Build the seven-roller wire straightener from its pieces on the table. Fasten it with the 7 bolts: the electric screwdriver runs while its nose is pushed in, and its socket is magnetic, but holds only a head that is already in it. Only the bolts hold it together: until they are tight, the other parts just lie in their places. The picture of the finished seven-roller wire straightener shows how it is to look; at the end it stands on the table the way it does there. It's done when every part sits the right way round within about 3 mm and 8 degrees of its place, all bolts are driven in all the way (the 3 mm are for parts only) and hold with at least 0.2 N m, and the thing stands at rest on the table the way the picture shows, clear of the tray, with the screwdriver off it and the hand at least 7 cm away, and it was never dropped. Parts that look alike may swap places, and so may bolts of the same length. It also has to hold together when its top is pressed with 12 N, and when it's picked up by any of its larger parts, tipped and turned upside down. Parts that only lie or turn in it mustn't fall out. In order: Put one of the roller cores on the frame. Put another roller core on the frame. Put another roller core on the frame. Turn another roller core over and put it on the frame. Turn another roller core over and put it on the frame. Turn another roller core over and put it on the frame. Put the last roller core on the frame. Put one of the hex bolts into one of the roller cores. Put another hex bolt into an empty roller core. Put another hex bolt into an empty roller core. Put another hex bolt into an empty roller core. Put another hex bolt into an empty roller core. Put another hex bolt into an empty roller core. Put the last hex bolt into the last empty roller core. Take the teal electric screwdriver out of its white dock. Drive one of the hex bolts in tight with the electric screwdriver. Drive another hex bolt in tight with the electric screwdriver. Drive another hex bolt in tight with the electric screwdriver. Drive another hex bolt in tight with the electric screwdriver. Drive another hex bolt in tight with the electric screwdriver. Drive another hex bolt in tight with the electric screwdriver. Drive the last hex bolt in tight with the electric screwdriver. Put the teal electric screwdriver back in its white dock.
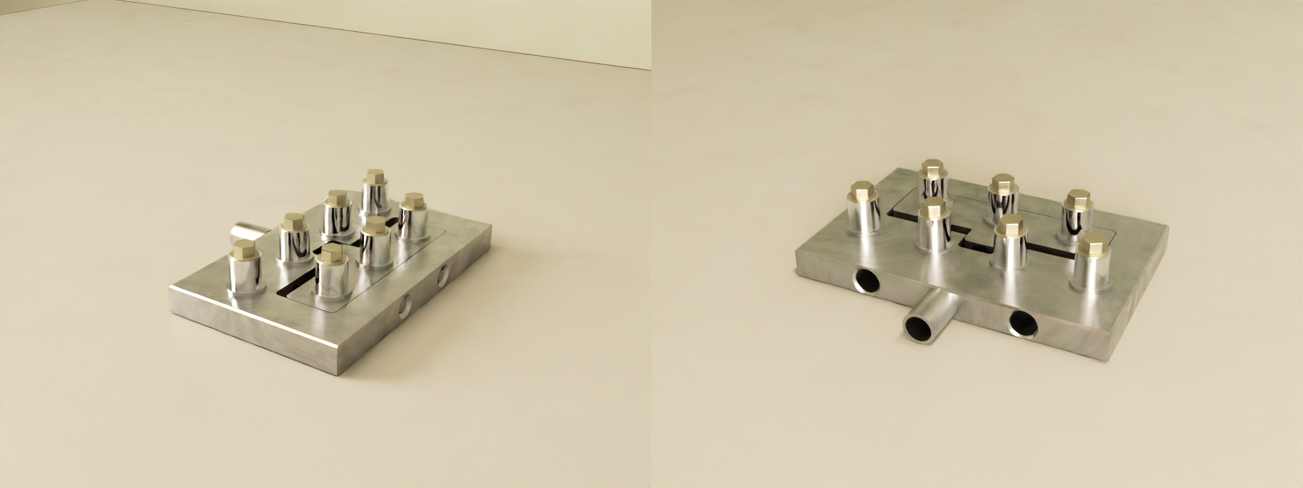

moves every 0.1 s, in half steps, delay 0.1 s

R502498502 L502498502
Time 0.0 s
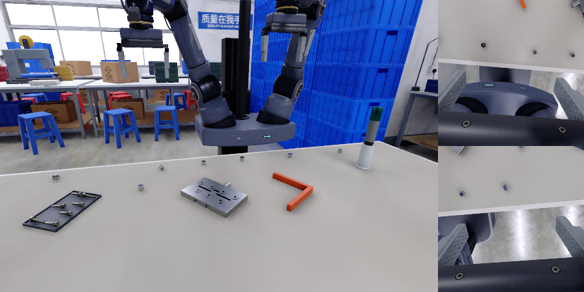C522 R444515426499600500402499478110e455453503 L550504441500600500403500478110e591451507

hold
hold
R500498504 L500500504
hold
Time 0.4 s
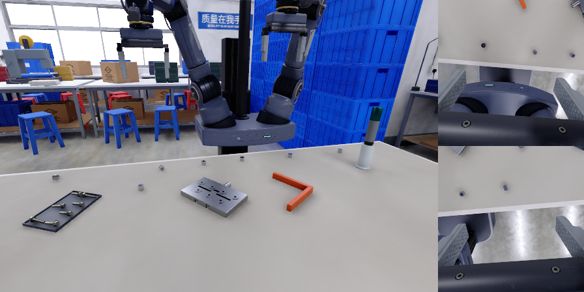C522 R444515425499600500402499478110e456453503 L550504441500600500403500478110e591451507

hold
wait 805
R502500502 L502502502
R502510502e500512500 L502510502e500512500
R500522504e500526500 L502522504e500526500
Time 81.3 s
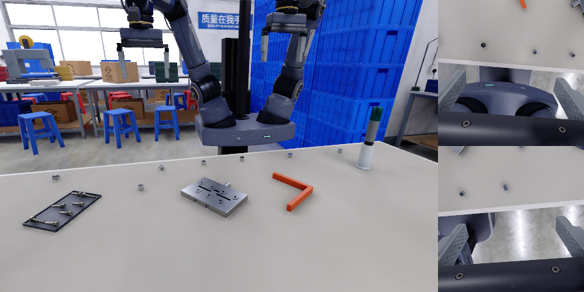C522 R444515426499600500402499478110e455453503 L550505441500600500403500478110e591451507

R500536504e500540502 L500536504e500540500
R500546502e500550500 L500546504e500550500
R502554502e500558500 L500556502e500558500
R502562502e500568500 L502562502e500568500
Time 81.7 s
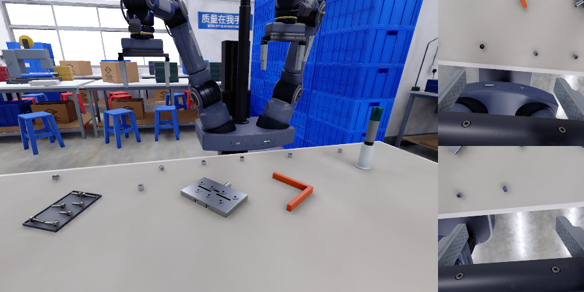C522 R444523426500600500402499478110e455460503 L550512441500600501403500478110e591458507

R500568504e502578502 L502568502e498578502
R502568502e504584502 L502568504e496586502
R500568504e508592501 L500570504e496594504
R502560502e512596501 L500562504e495598505
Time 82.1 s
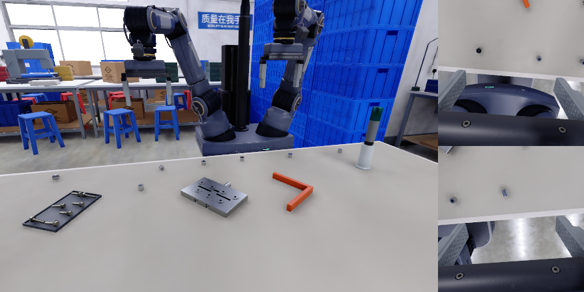C522 R444537426500600500402500478110e454471503 L550526441500600501403500478110e591469506

R500556504e514596502 L502556504e493600505
R502544502e516592502 L502546502e491596507
R500532502e518582502 L502534502e489586507
R500518502e518566502 L500518504e489570507
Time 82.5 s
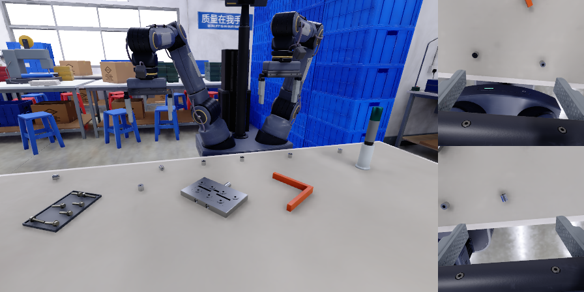C522 R444549426500600500402500478110e453481503 L550538441500600501403500478110e592479506

Re518548500 Le491552507
hold
R502496502
hold
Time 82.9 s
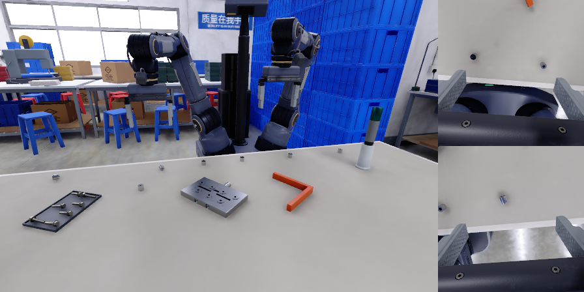C522 R444552426499600500402499478110e455489503 L550541441500600500403500478110e591487507

hold
hold
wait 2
L502500502
hold
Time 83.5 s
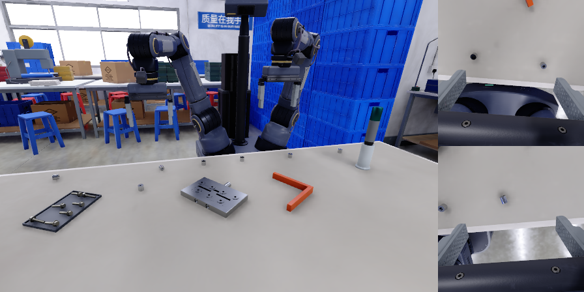C522 R444551426500600500402499478110e455489503 L550541441500600500402500478110e591487507

hold
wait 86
L502504504502500500500
L507512507506502501500
L516526512513506505460
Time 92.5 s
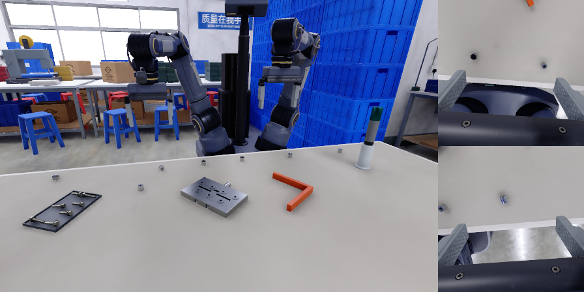C522 R444551426500600500402499478110e455489503 L550542441500600502402500478110e591487507

L525544521521508506460
L535562528531510506460
L544576531537514506500
L548582533541516505460
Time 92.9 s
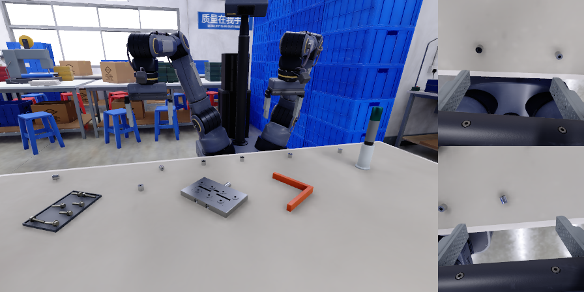C522 R444551426500600500402499478110e455489503 L555552445497598519401500484093e593488504

L548584535543514505460
L544582533541514503460
L546584533540514501473
L542578529538514502500
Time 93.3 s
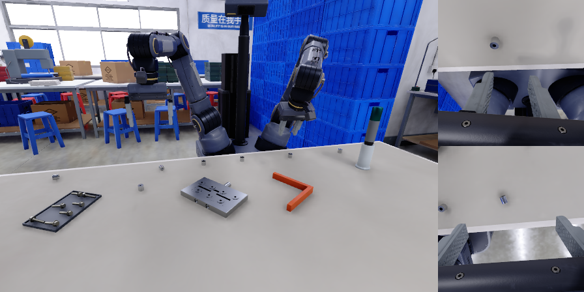C522 R444551426500600500402499478110e455489503 L565570452497588547400500495036e594492494

L537574526532512500500
L527558521524508499500
L518540516516506498500
L511522509508504499500
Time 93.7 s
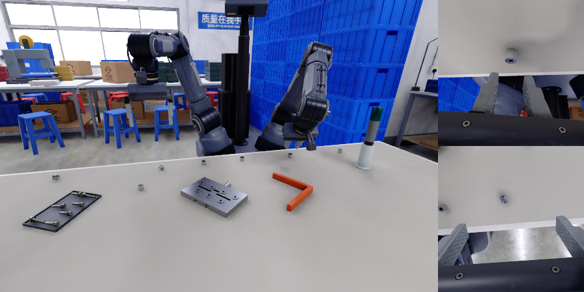C522 R444551426500600500402499478110e455489503 L572584457501576565400500502030e594499482

hold
hold
L500498502
hold
hold
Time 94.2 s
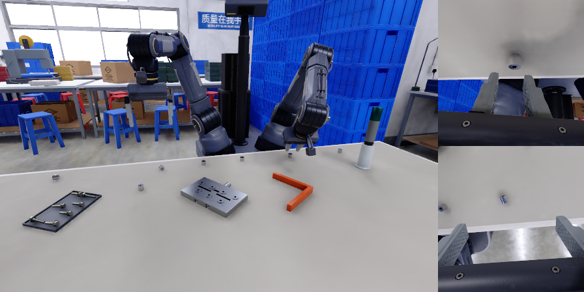C522 R444551426500600500402499478110e455489503 L573585457502574567400500504030e594500480

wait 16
L500502502
L498510502
L496518502
L496524500
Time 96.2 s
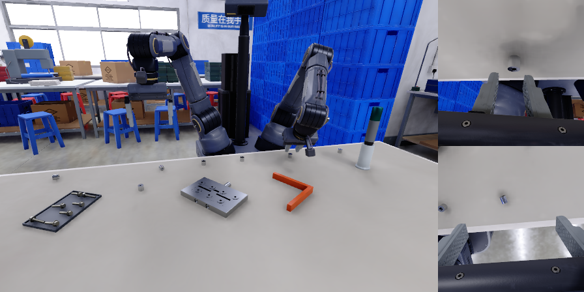C522 R444551426500600500402499478110e455489503 L572587457503574567400500504030e594500480

L498526500
L500522502
L500514502
L500506502
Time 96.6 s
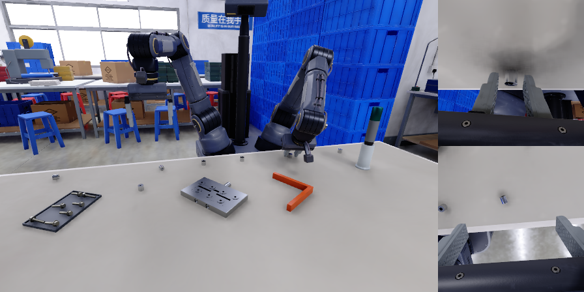C522 R444551426499600500402499478110e455489503 L572592457502574567400500504030e593502477

hold
hold
L502498502500500500479
hold
hold
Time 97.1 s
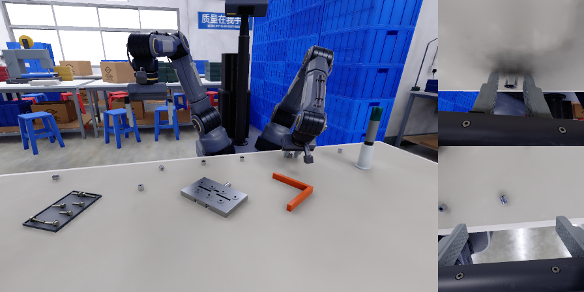C522 R444551426500600500402499478110e455489503 L572592457503574567400500504029e593502477

L500500502
hold
hold
L500500502500500502493
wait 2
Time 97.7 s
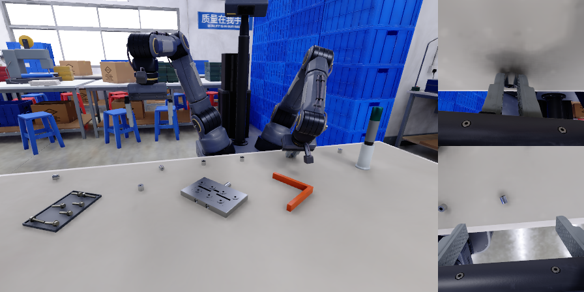C522 R444551426500600500402499478110e455489503 L572592457502574567400500504016e593503477

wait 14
L500496502
L498482502
L496470500500498500500
L491462495500494498500
L486464485500488498500
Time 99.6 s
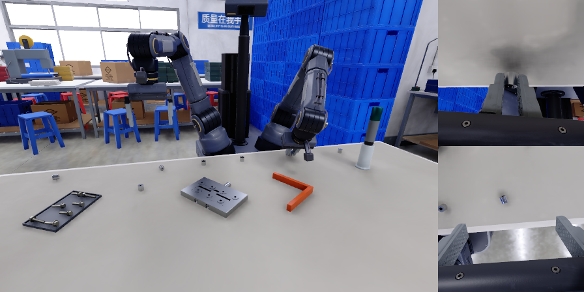C522 R444551426499600500402499478110e455489503 L571589457502574567400499503015e593502478

L477474474500478500500
L465484460500468502500
L451488443500458500500
L440490431500448500500
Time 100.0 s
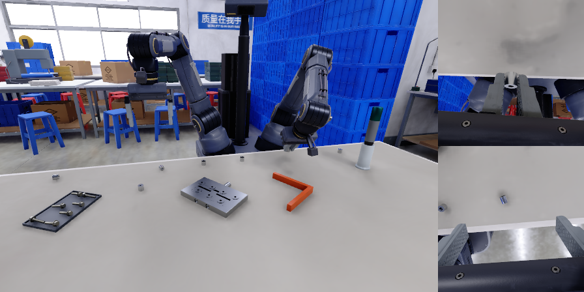C522 R444551426499600500402499478110e455489503 L566583452492574567401500488015e592502477

L433494423500442500500
L430496422498440502500
L428496420498440502500
L430494418498440500500
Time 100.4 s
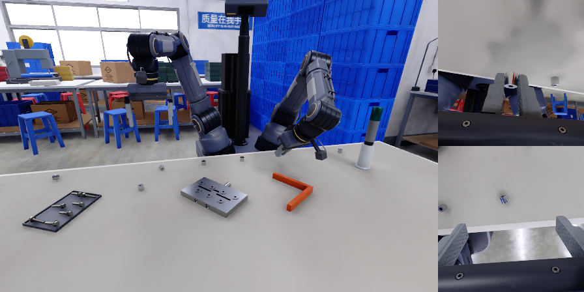C522 R444551426499600500402499478110e455489503 L552582436467574559413500451015e589508471

L430494414500438500500
L434494413498438500500
L433494411498438500500
L433492411498438500500
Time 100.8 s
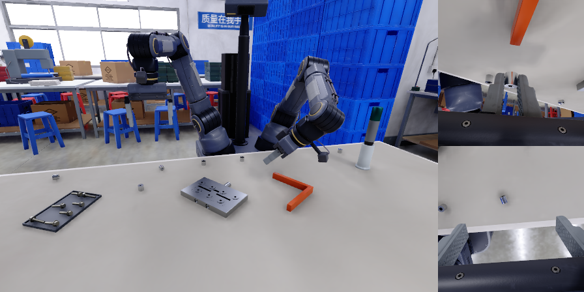C522 R444551426499600500402499478110e455489503 L537581418446574540441501419015e585512466

L435492411498440502500
L437494409498438502500
L439498408498438500500
L442502414498440500500
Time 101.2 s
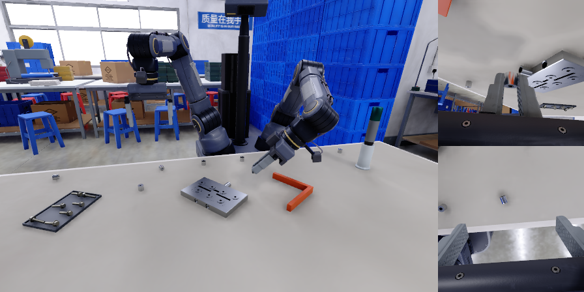C522 R444551426499600500402499478110e455489503 L524580399434574514480501402015e580515464

L454506431498450500500
L466510448498462500500
L478508464498474500500
L488508479498484500500
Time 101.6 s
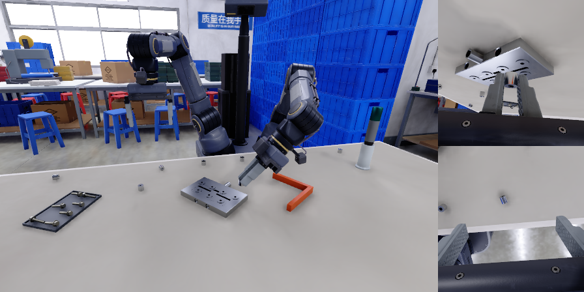C522 R444551426499600500402499478110e455489503 L513581384433574490515500401015e572517463

L495502493
hold
hold
hold
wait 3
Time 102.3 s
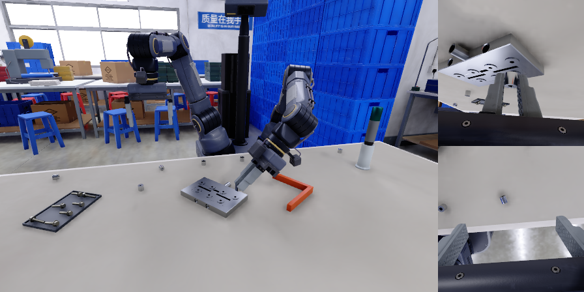C522 R444551426500600500402499478110e455489503 L511582381434574485522500402015e571518463

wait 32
L498504500
L494512499
L492520499
L494520501
L496516502
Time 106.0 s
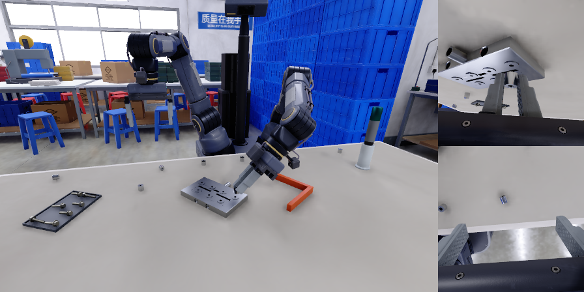C522 R444551426500600500402499478110e455489503 L510585380434574485522500402015e570520462

L498510504
L500506504
hold
hold
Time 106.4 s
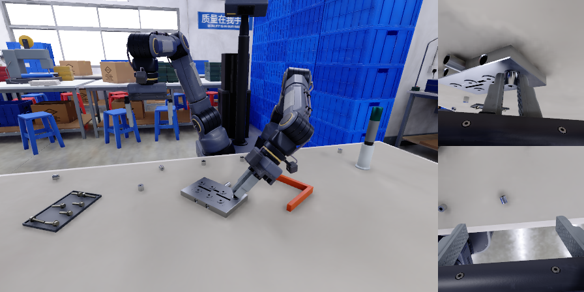C522 R444551426500600500402499478110e455489503 L510587380434574485522500402015e570520461

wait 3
L502500502500500500515
L502500502500500500510
hold
hold
L500498502
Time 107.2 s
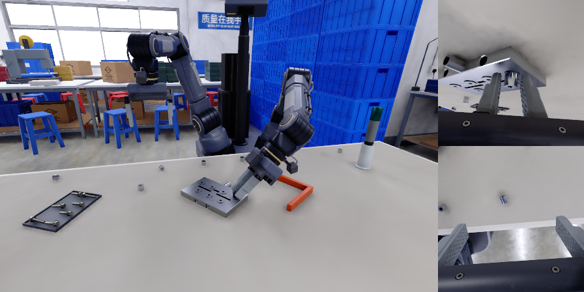C522 R444551426500600500402499478110e455489503 L510588380434574485522500402026e570520461

hold
hold
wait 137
R502506504494498499500 L502488502
R502518504488494497460 L502474500
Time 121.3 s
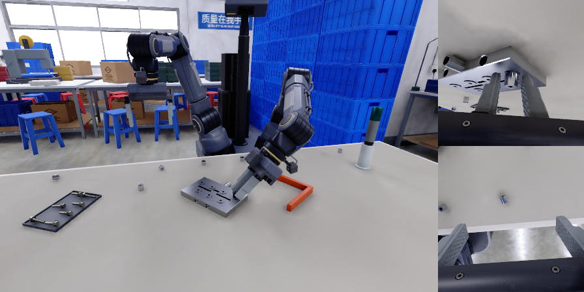C522 R444552426500600499402499478110e455489503 L510588380434574485522500402025e570520461

R505540505475490493460e476516551 L507460505500502498500
R509562507461484490460 L513454511502506496500
R512582513450478484500 L529460523501512492500
R514596516443474478500 L544470533501518488500
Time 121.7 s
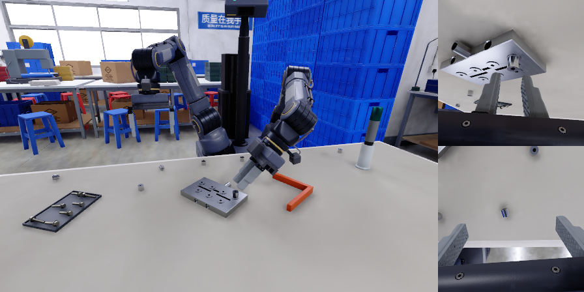C522 R445562426506597479405499469107e450492513 L511580381435575487519500402025e570519463

R514594518447478478460 L562480547502528482500
R512584515456482481460 L577484555501536478500
R509562511468488486460 L588484562501542474500e514474520
R507540507481492490500 L592484568499544472500
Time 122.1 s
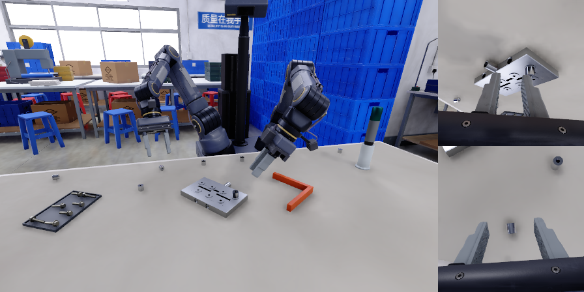C522 R448581429525583450411500455049e440501529 L525576391445583500498499400025e574514466

R503518506491496495500 L591484572497544472500
L597486571495546472500
L599486569493546473500
R502498502 L596486563489546473500
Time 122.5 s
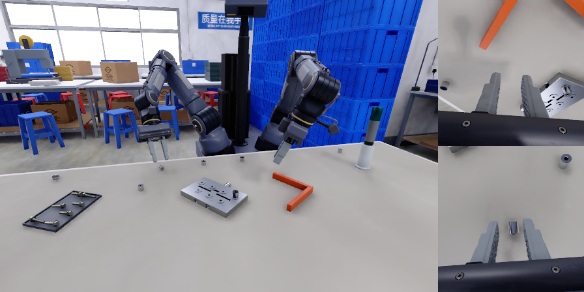C522 R448585430529579445412500453030e435506532 L544573405464593512467499406025e578506473

L598484563487544473500
L594482562487542477500
L594482562488536479500
L594482562488532483500
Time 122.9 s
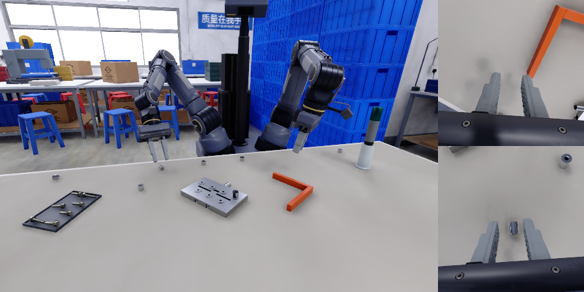C522 R448585430529579446412500453030e435505532 L564570418484598511440499420025e583496485

L592482564488528485500
L592480564490524487500
L590482562493518491500
L590484562493512493500
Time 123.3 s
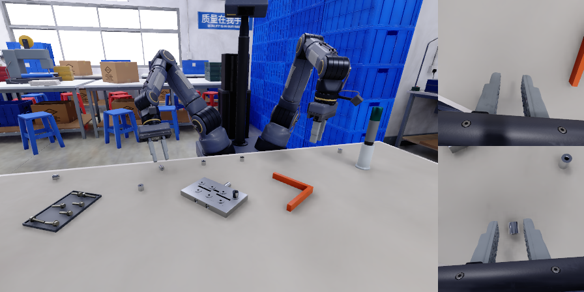C522 R448585430529579446412500453030e435505532 L584567431495600504426499433025e593489501

L590484562493508495500
L590482562495506495500
L588480562
L584480563500500498500
